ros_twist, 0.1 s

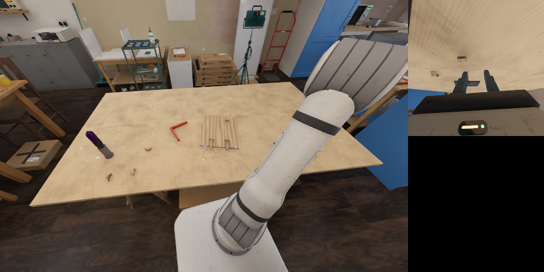R 342 -417 74, 39 -47 -80, 77 64 -1, 37. Base. Head -14 48. Camera -1 130 675, 65 -17 -74, -25 -97 0

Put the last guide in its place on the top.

twist: {linear: {x: -0.059, y: -0.088, z: -0.040}, angular: {x: -0.26, y: -0.25, z: -0.12}}
gripper: {position: 0.037}
cmd_vel: {linear: {x: 0.000, y: 0.000}, angular: {z: 0.00}}
head: {pan: 0.00, tilt: 0.00}
